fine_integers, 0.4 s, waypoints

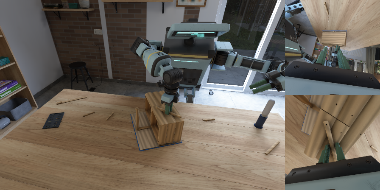R 603 -86 941, 0 0 -100, -93 38 0, 21. L 499 325 1069, 0 -81 -59, 100 0 0, 34. Base. Camera 1274 -88 1468, -82 -18 -54, -21 98 0
60310,-8617,94135,17473,-26057,23,2054,49917,32526,106938,16532,16577,-8430,3374,0,0,0

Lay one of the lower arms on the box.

60286,-8851,95081,17357,-26130,24,2054,49925,32525,106934,16513,16567,-8441,3374,0,0,0
